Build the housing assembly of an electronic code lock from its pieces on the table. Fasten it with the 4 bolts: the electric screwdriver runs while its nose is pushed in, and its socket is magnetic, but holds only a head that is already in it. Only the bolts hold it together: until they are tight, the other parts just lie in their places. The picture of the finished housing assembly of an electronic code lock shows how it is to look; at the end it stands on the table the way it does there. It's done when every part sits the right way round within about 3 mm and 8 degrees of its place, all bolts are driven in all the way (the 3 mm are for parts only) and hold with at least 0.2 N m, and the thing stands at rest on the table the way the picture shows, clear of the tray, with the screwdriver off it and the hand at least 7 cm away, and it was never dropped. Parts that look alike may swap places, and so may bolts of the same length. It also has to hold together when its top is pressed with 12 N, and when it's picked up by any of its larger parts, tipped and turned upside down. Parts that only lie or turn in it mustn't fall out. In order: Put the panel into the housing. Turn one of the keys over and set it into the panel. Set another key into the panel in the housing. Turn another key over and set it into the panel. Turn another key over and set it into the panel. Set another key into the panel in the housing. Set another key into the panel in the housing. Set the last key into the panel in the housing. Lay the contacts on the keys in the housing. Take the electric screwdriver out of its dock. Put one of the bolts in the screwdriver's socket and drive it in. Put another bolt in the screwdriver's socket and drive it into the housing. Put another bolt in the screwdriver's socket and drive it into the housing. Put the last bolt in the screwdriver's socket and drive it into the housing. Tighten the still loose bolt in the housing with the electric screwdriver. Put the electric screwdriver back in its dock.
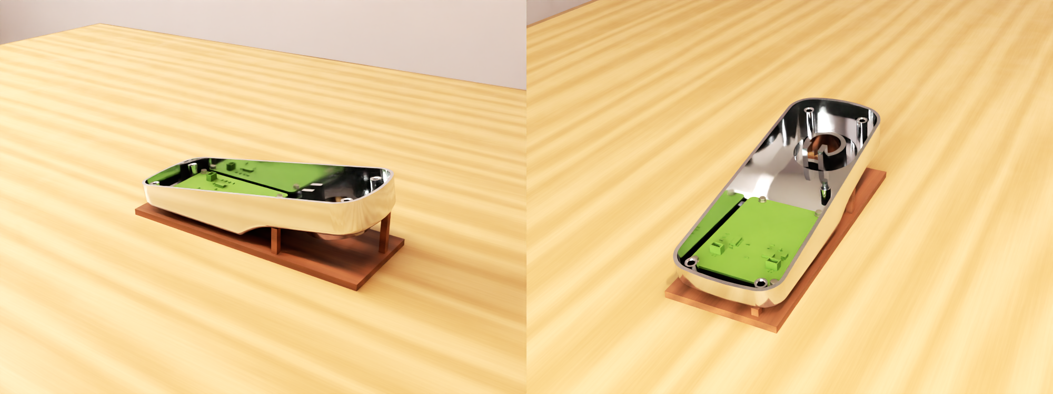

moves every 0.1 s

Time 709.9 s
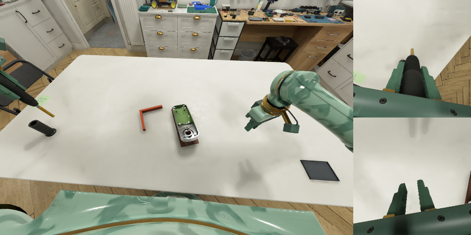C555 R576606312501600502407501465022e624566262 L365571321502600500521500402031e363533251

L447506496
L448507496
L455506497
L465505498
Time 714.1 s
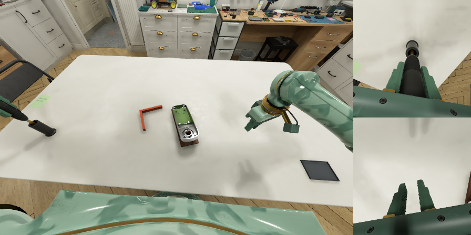C555 R576606312501600502407501465022e624566262 L336594319502600500521500402031e364537252

L500522499
L500516500
L501509500
L501505499
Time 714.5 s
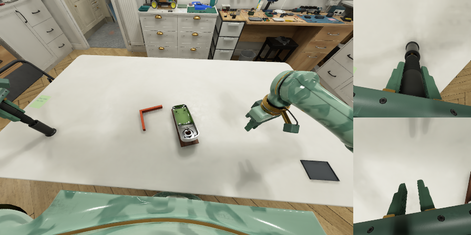C555 R576606312501600502407501465022e624566262 L336601319502600500521500402031e364538252

L500503499
L500502499
L500501499
L501501500
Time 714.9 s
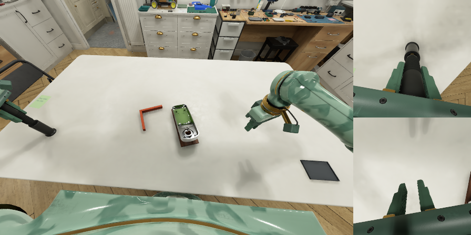C555 R576606312501600502407501465022e624566262 L336602319502600501521500402031e364538252

hold
hold
hold
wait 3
L500499499500500500522
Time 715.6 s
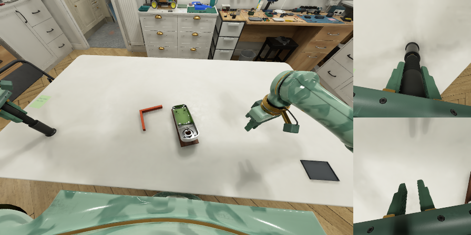C555 R576606312501600502407501465022e624566262 L336602319502600501521500402036e364538252

hold
hold
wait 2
L500497500
L500493500
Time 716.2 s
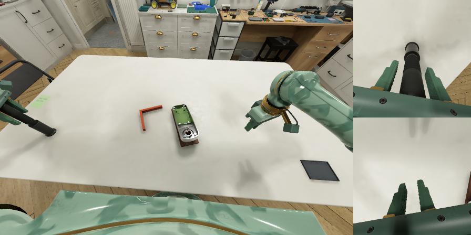C555 R576606312501600502407501465022e624566262 L336602319502600500521500402053e364538252

L500485500
L500476499
L501469499
L501464499
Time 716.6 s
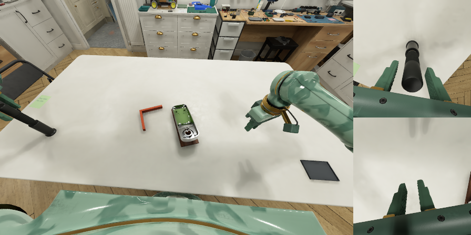C555 R576606312501600502407501465022e624566262 L336593319502600501521500402053e364537251

L501463499
L500465499
L499472500
L499481501
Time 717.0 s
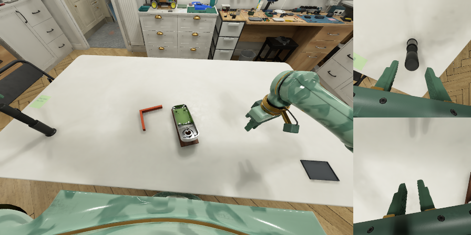C555 R576606312501600502407501465022e624566262 L336579319502600501521500402053e364535252

L500490500
hold
hold
L500499500
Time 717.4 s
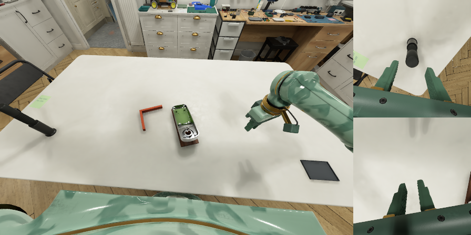C555 R576606312501600502407501465022e624566262 L336577319502600501521500402053e364535253

hold
hold
hold
hold
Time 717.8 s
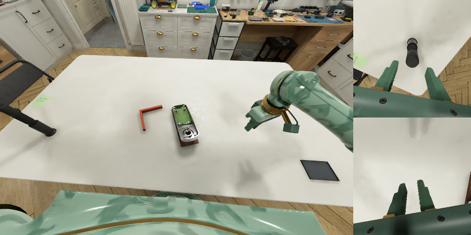C555 R576606312501600502407501465022e624566262 L336576319502600500521500402053e364535253

hold
hold
hold
hold
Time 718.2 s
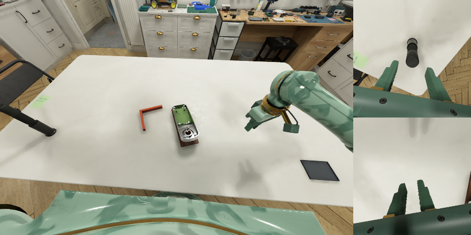C555 R576606312501600502407501465022e624566262 L336576319502600500521500402053e364535253

hold
hold
hold
hold
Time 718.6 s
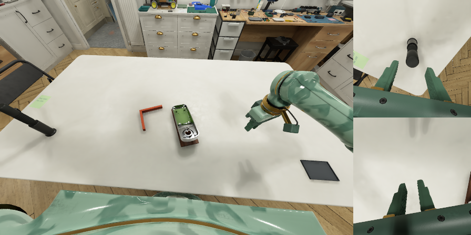C555 R576606312501600502407501465022e624566262 L336576319502600500521500402053e364535253

done
